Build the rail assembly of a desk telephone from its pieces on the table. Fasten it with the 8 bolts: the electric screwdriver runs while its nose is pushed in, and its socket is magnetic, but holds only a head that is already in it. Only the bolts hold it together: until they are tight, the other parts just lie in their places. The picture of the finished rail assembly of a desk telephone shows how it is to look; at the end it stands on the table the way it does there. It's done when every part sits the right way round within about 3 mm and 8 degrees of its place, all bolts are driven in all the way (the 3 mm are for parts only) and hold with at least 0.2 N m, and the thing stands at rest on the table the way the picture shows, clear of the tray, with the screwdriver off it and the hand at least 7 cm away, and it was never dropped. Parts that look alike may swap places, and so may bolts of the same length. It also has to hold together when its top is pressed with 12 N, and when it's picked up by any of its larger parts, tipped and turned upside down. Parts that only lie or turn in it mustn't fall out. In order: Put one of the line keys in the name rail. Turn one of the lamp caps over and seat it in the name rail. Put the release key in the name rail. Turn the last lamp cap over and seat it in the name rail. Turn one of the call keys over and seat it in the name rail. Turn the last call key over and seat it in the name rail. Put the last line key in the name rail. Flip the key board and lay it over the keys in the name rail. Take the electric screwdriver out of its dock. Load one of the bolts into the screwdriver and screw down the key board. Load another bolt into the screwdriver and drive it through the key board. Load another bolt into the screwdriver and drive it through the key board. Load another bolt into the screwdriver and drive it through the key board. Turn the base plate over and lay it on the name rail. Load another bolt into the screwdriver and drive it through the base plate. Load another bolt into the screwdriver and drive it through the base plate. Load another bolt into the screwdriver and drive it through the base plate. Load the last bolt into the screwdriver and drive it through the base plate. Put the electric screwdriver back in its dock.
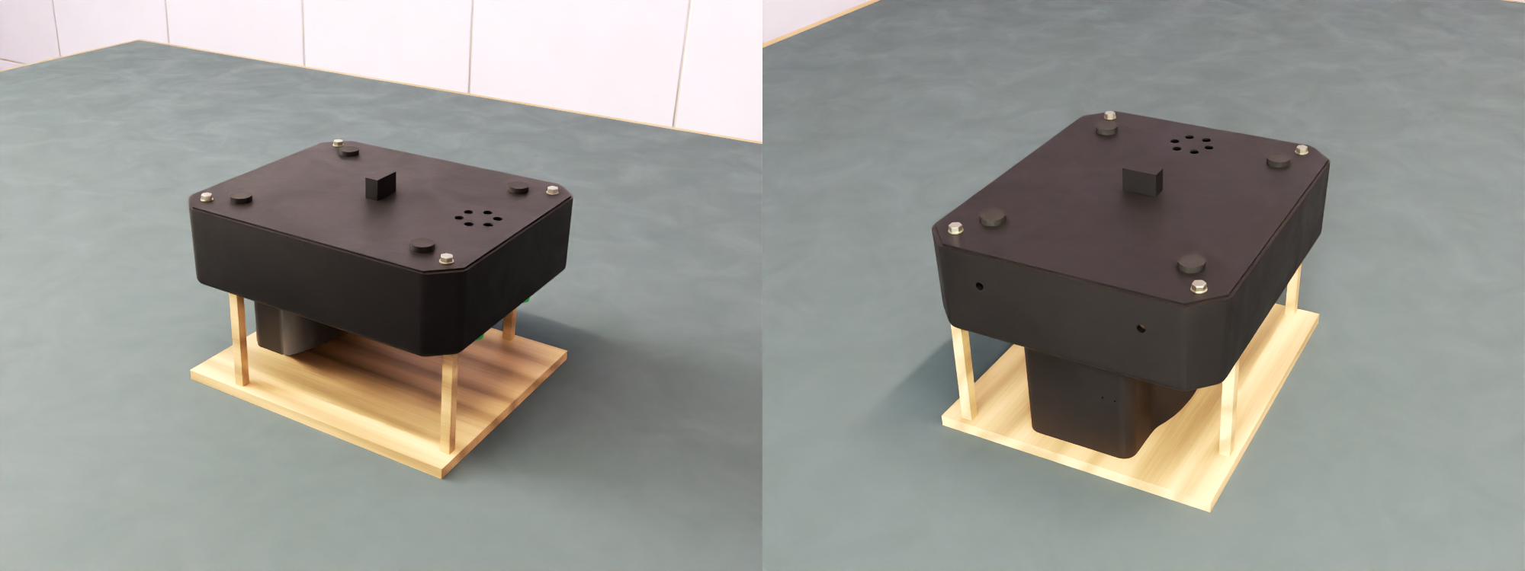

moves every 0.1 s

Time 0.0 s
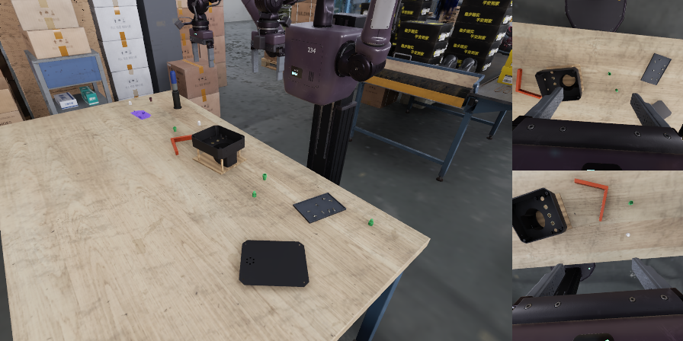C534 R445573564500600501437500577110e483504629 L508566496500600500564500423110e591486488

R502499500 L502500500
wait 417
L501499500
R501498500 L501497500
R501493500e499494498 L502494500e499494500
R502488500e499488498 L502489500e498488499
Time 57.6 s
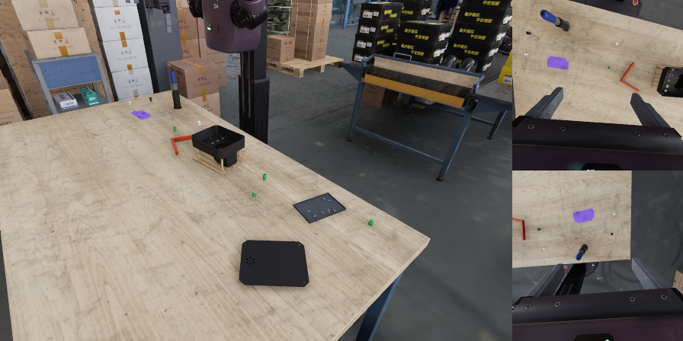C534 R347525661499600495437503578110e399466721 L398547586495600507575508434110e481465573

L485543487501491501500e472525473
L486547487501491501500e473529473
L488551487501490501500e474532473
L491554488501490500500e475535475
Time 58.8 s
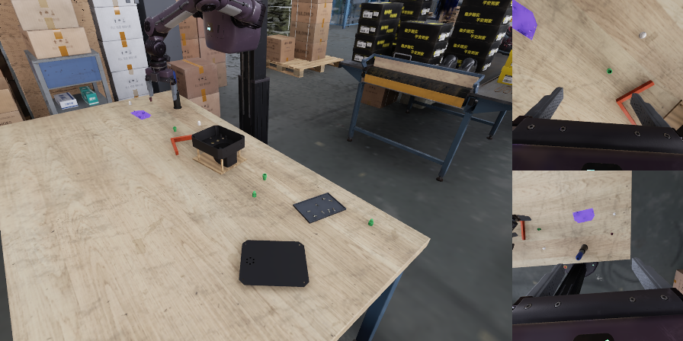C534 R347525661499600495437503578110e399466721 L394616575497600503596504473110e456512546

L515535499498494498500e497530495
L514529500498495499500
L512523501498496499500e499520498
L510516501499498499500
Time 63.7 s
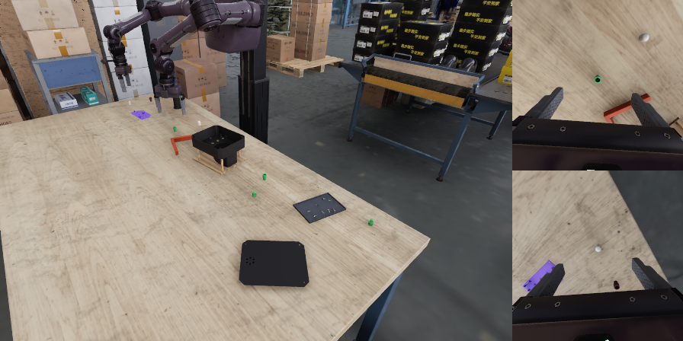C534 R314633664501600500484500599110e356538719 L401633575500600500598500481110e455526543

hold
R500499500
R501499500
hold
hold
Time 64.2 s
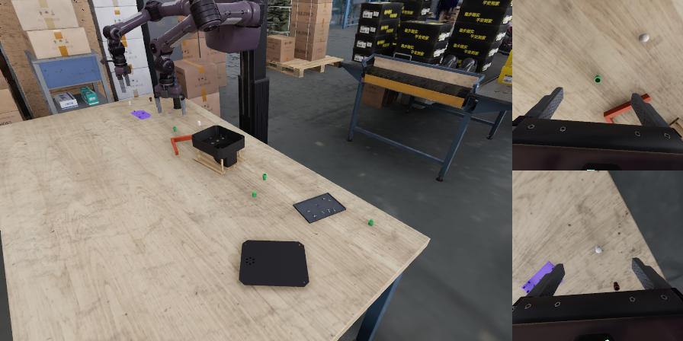C534 R313633663501600500484500599110e355538718 L401633575500600500598499481110e455526543

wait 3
R501499500500500500460 L501500500500500500460
R501502500500500500460 L502503500500500501460
R502506500500500501460 L502507500500500501460
R503512500 L502512499
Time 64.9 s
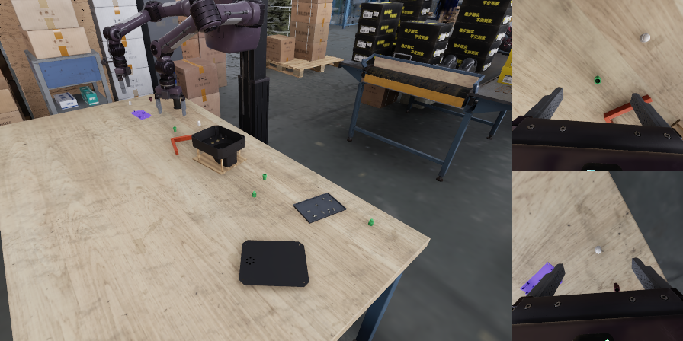C534 R313635663501600500484500599103e355538718 L401635575500600499598500481110e455527543

R502516500500500500460e497504491 L501517500501499500500
R502518500501499500460 L501519500501499500460
R501517499500499501460 L502518499500500501460
R501513500500500501468 L502513500500500501460
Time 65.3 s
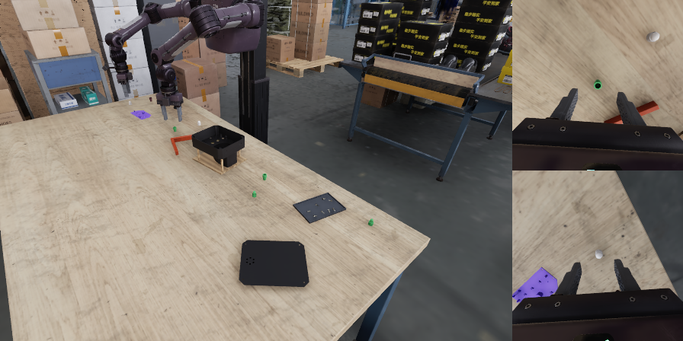C534 R313643663500600501483499599046e355541715 L401643574500600500598500482056e454532544

R502507501 L502506500500500500472
L502502500
hold
R501499500
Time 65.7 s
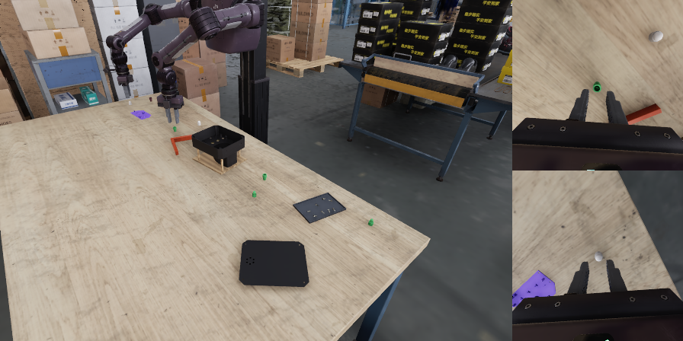C534 R313645663500600501483499599028e355542715 L401645575500600500598500482028e454533544

hold
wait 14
L501500500
L501503501
L501507501
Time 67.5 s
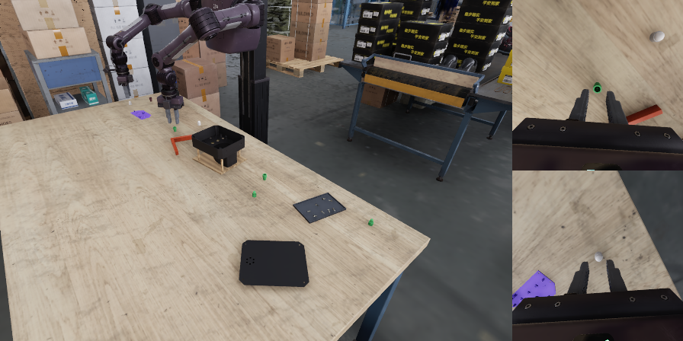C534 R313645663500600501483499599028e355542715 L401646575500600500598500482028e454533545

L500511500
L500513500
L501512501
L502510501
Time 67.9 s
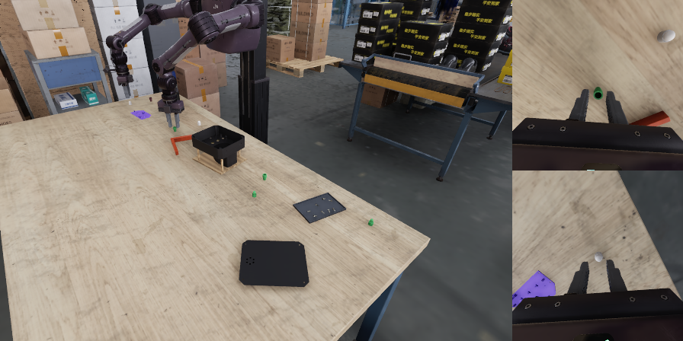C534 R313645663500600501483499599028e355542715 L400651575500600500598500482028e452537546

L501506500
L501503501
hold
L502500500
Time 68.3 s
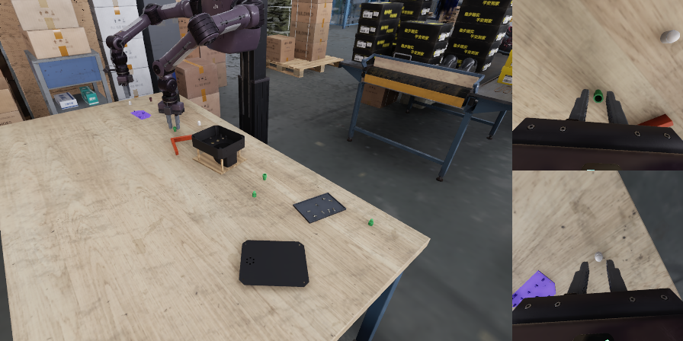C534 R313645663500600501483499599028e355542715 L400653575500600500598500482028e452538546

L502500499500500501472
hold
L501499500500500500500
hold
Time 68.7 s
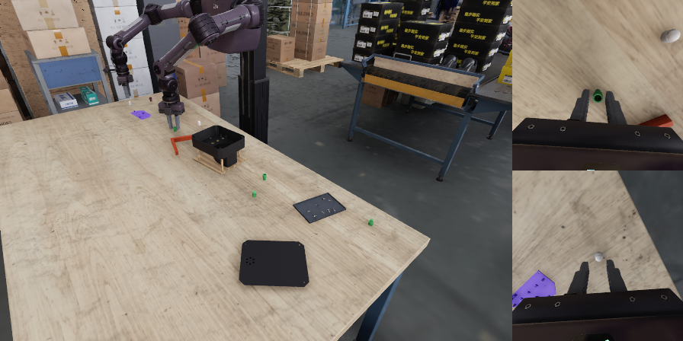C534 R313645663500600501483499599028e355542715 L401653575499600500598501482018e452538546

hold
hold
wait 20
R502500500
R502503501
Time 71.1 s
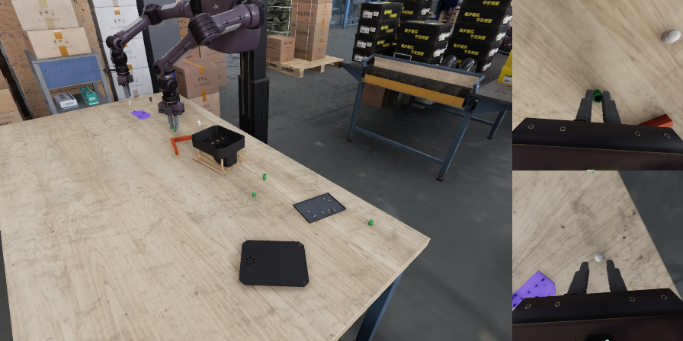C534 R313645663500600501483499599028e355542715 L401653575499600500598501482015e452538546

R501507501
R501512501
R501515501
R501514501
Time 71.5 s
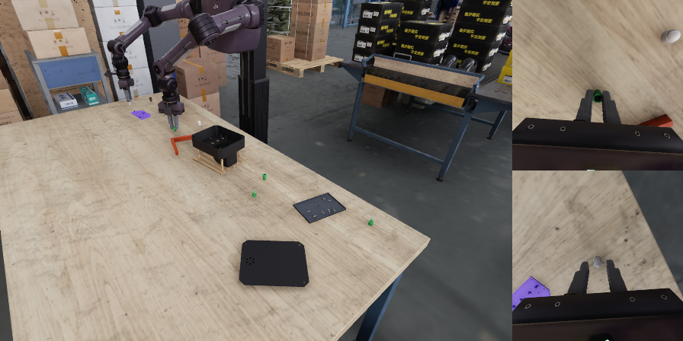C534 R313651664500600501483499599028e355544713 L400653575499600500598501482015e452538546

R501511500
R501507500
R501504500
R501501500
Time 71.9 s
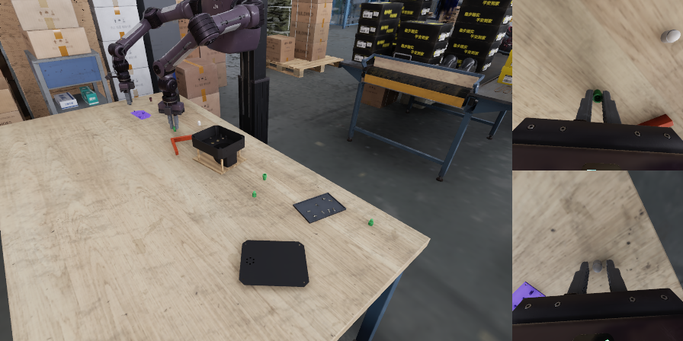C534 R313655664500600501483499599028e355546712 L401653575499600500598501482015e452538546

hold
hold
R501499500500500500472
hold
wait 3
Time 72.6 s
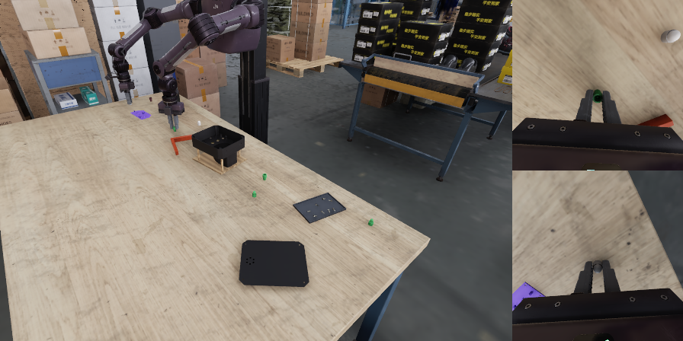C534 R313655664500600501483499599015e355546712 L401653575499600500598501482015e452538546

hold
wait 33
R501497500 L502498500
R502494500 L502496500
R502491499 L501493500
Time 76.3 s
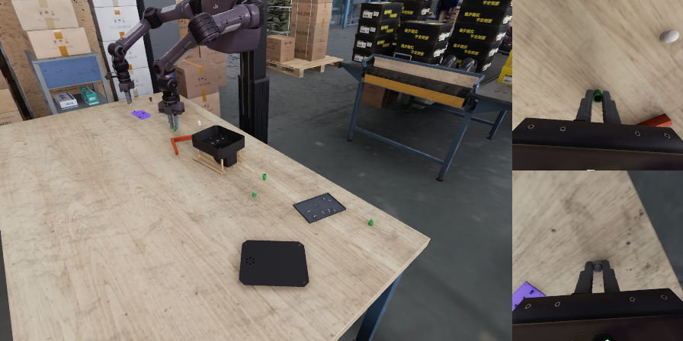C534 R313654664500600501483499599014e355546712 L401652575499600500598501482015e452538546

R502489499 L501490500
R502489500 L501489500
R501491501 L502490500
R501493500 L502493500
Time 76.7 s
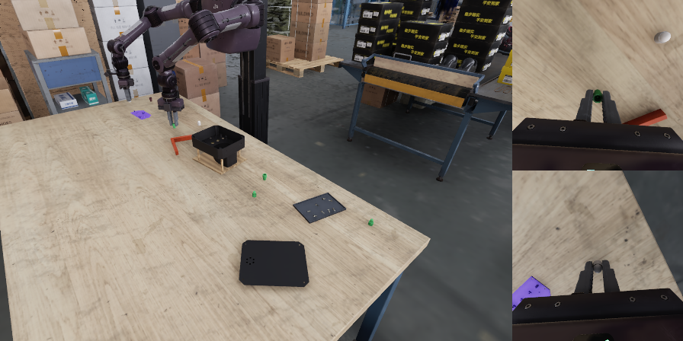C534 R313650664500600501483499599014e355544713 L401648575499600500598501482015e453535545

hold
R502498500
hold
L502499500
hold
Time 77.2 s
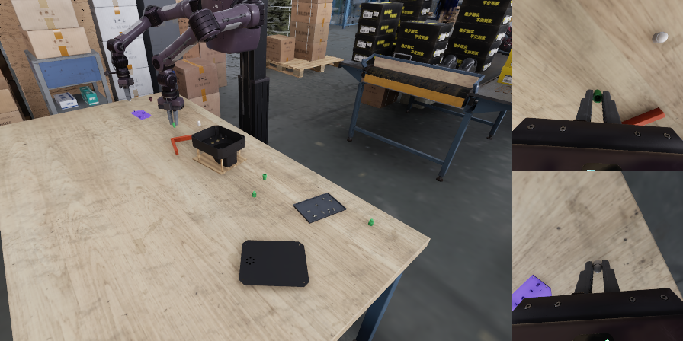C534 R313649664500600501483499599014e355544714 L401647575499600500598501482015e453535545

R501497500e498497495 L501497500e496496502
R501492500e498491495 L501492500
R501484500e499486496 L501485500
R502478500e500480496 L501478500e498480502
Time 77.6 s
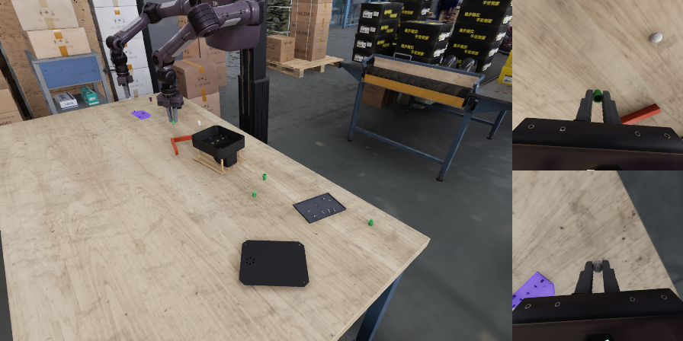C534 R313644664500600501483499599014e355540714 L401643575500600500598501482015e453530545

R502473501e499475496 L502473500e498475502
R502470500e499471495 L502471500e498472502
R502469500e500471495 L501470500e498471502
R501470500e500472495 L501470500e498472502
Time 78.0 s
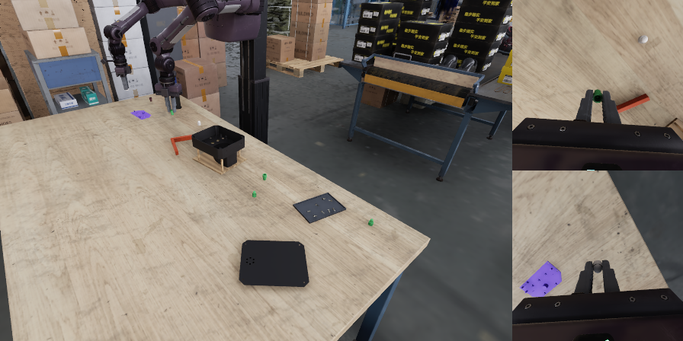C534 R313631664500600501483499599014e354527714 L401629575499600500598501482015e453517545

R501472500e501475495 L502473500e498475502
R501477500e501480494 L502479500
R502485501e501486494 L501485500
R502492500 L501492500
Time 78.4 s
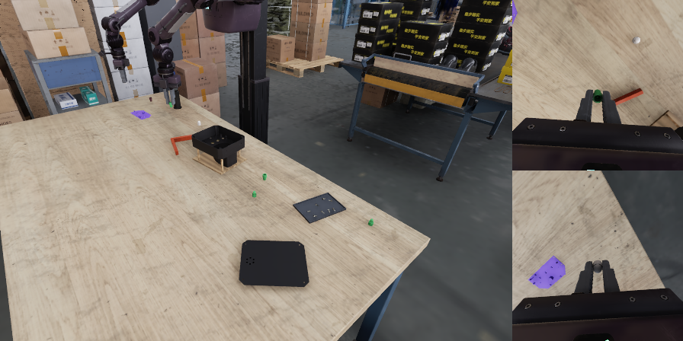C534 R313623664500600501483499599014e354517714 L401621575499600500598501482015e453507545

hold
hold
hold
hold
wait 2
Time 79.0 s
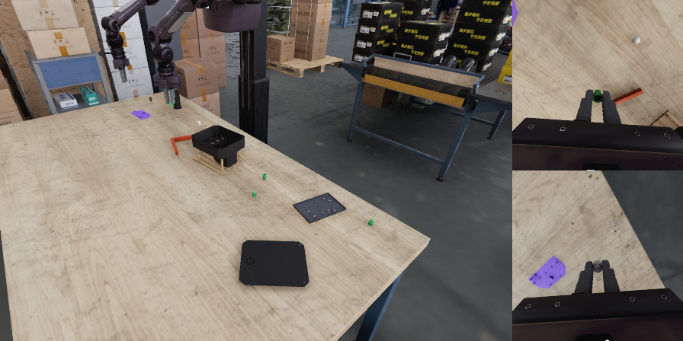C534 R313623664500600501483499599014e354517714 L401621575499600500598501482015e453507545

hold
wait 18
L503499499500499500500
L505499497500496500500
L509499492500490499500
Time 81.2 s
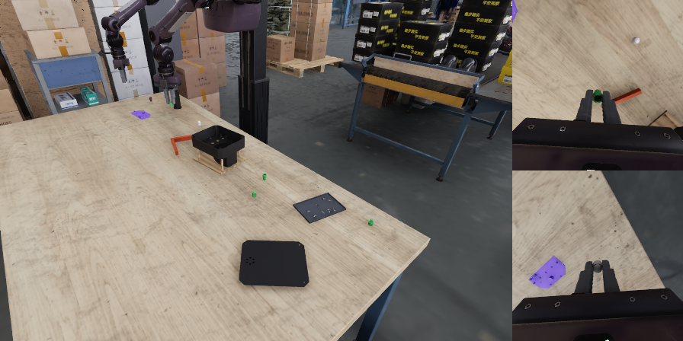C534 R313623664500600501483499599014e354517714 L401621575500600500599500485015e453507545

L516499487501482499500
L522499482502474499500
L527498477502469498500
L529498474501466497500
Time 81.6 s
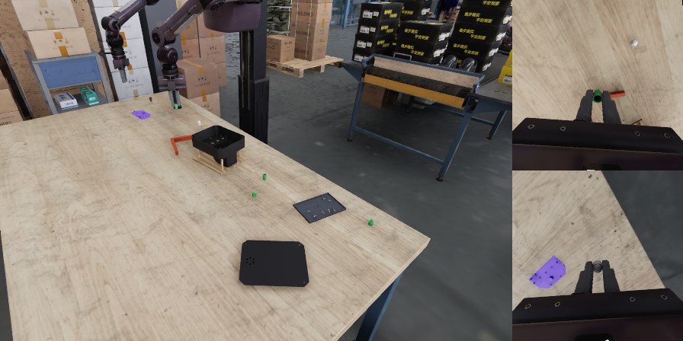C534 R313623664500600501483499599014e354517714 L410621567502600503598498522015e464508539

L530498472501464496500
L530497473501464496500
L528497474500465496500
L529497474500465496500
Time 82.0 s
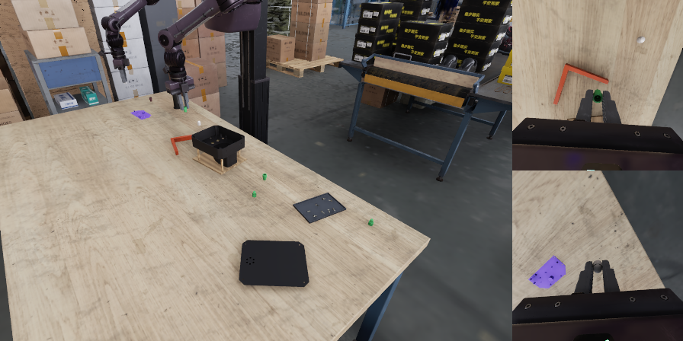C534 R313623664500600501483499599014e354517714 L423620555505600505571492570015e478509533

L529498473500463496500
L529498473500463495500
L529498474499465495500
L530498475499465494500e522499498
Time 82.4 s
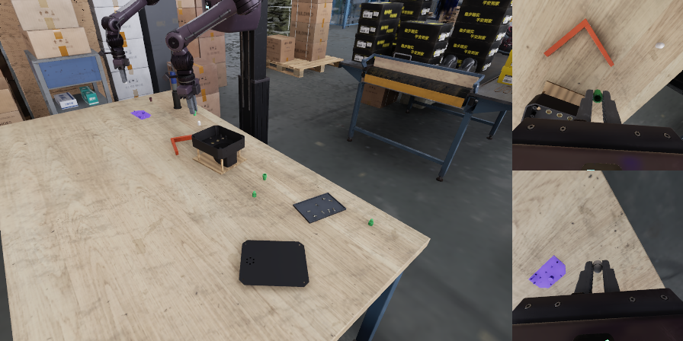C534 R313623664500600501483499599014e354517714 L436619543508599509522489597015e492511531

Re499501496 L531497474499464494500
L531496474498464494500e522500500
L529497474498465494500
L529500475498466493500
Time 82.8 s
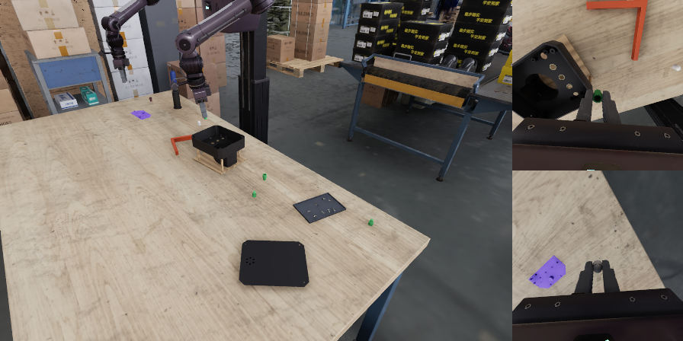C534 R313623664500600501483499599014e354517714 L449618532511599512467492594015e503510531

L528499475498466493500
L525501479498471494500
L518503484498478496500
L512506490498486497500
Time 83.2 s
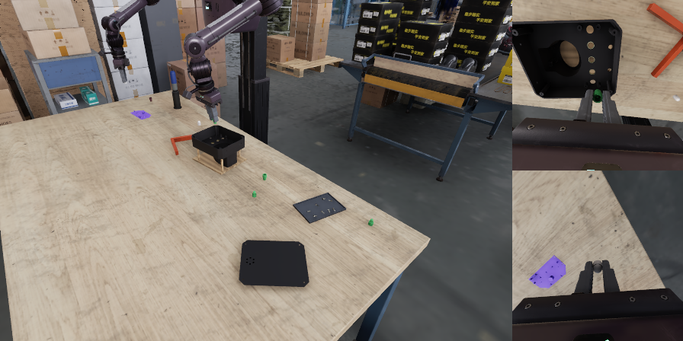C534 R313623664500600501483499599014e354517714 L459619523514598516429499570015e509511532

L506509495499493499500
L502509498
L500506500
L500503501500500500500
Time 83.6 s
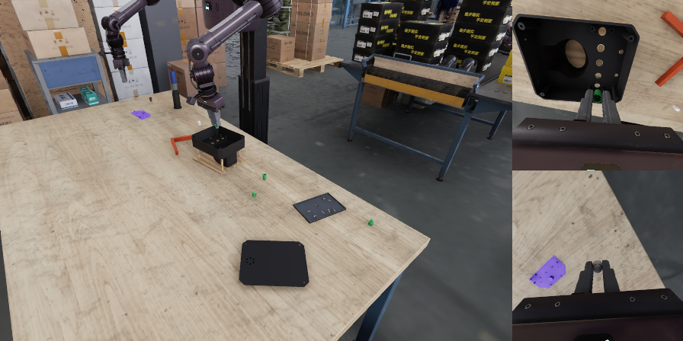C534 R313623664500600501483499599014e354517714 L460622521514598516425500566015e508513532

hold
hold
hold
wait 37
L501501501
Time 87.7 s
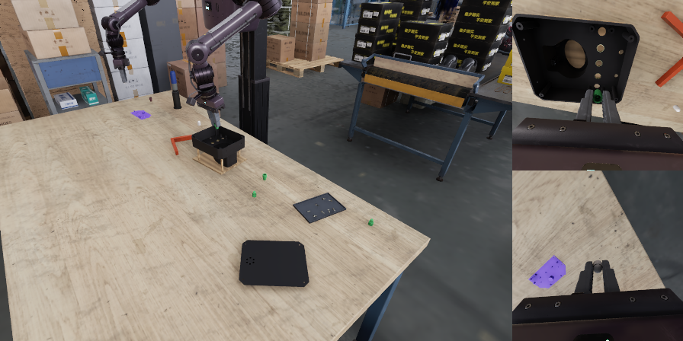C534 R313623664500600501483499599014e354517714 L460623521514598516424500565015e508513532

L501504501
L502509501500499500500
L502514501
L502515501
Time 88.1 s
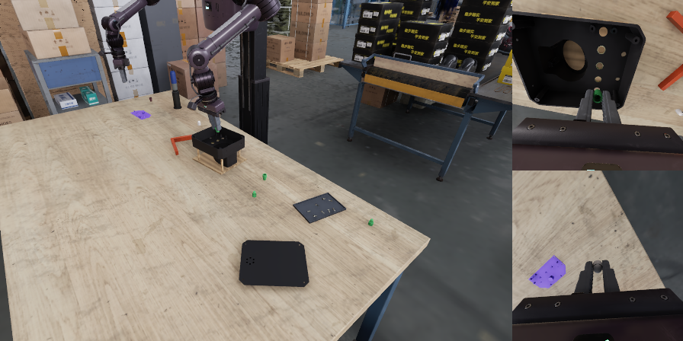C534 R313623664500600501483499599014e354517714 L461628521514598516424500565015e507515532

L501515501
L501514501
L501513501e489504500
L500508500
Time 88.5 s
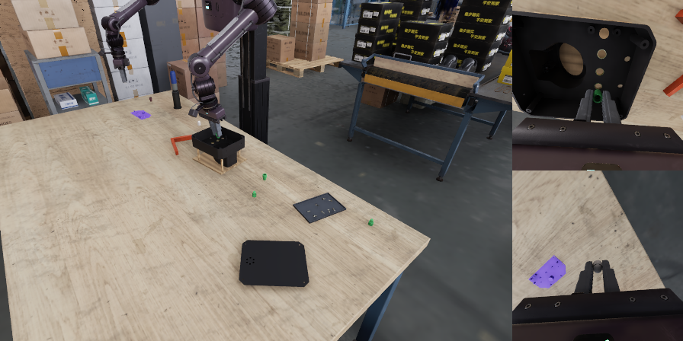C534 R313622664500600501483499599014e354517714 L461634521514598516424500565015e503517532

L500505500
hold
hold
hold
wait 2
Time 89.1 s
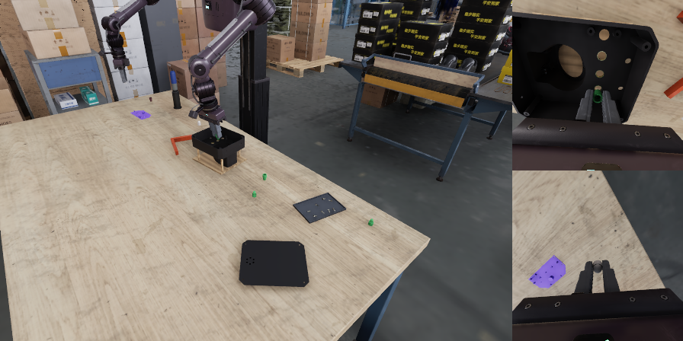C534 R313623664500600501483499599014e354517714 L461635521514598516424500565015e503518532

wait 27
L501500501499500500500
L501501501
L501502501
L500503500500500501500
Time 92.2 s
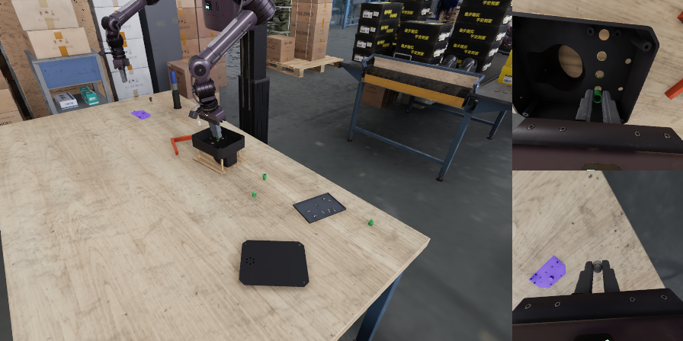C534 R313623664500600501483499599014e354517714 L461636521514598515424501565015e503518532

L500503500
L501502501
L501501501
hold
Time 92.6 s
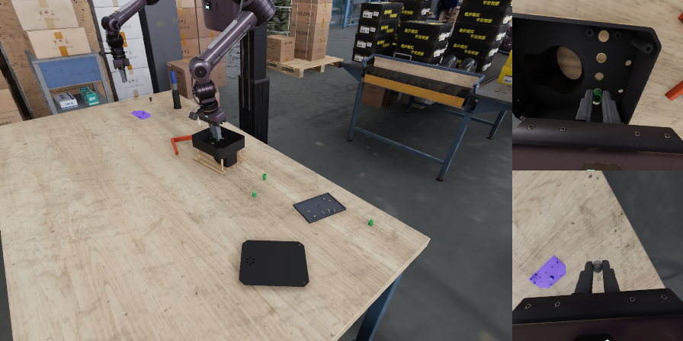C534 R313623664500600501483499599014e354517714 L460637521513598515424500565015e502519532

L500500500
hold
L500500499
hold
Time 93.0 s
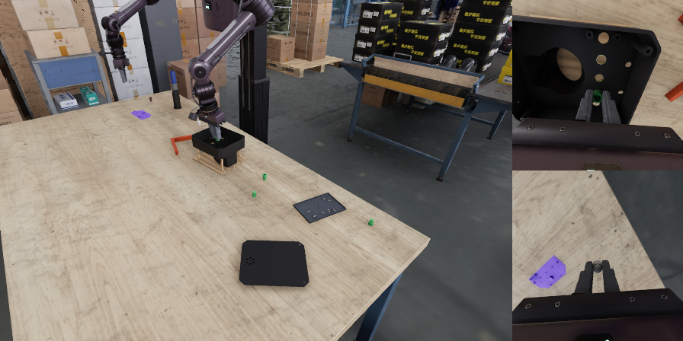C534 R313623664500600501483499599014e354517714 L460637521513598516424500565015e502519532

L501500500498500501500
L501500500496500503500
L501500500495500505500
L501500501494500506500
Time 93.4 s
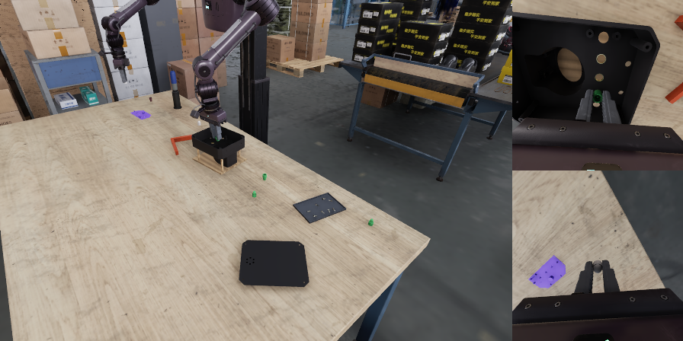C534 R313623664500600501483499599014e354517714 L460637521508599510424500565015e506518532

L501500501493500505500
L501500501494500505500
L501500501495500505500
L501500501496500504500
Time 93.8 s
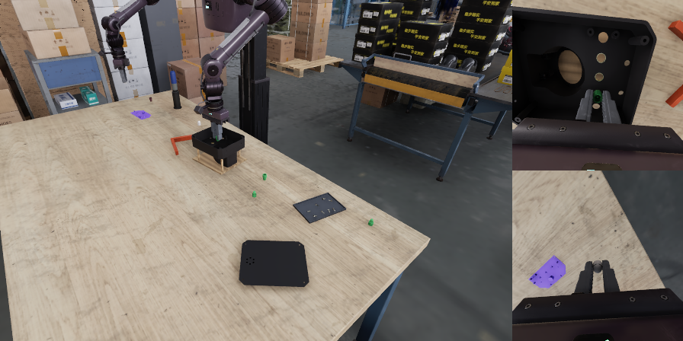C534 R313623664500600501483499599014e354517714 L460638521501600500424500565015e513517533

L501502501
L501503501
L501504501
L501504501
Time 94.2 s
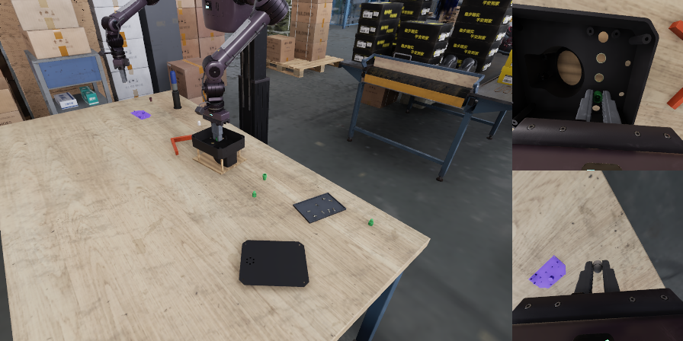C534 R313623664500600501483499599014e354517714 L461639521500600500424500565015e513518533

hold
L501500501
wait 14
L501500501500500500514
L501500501500500500506
hold
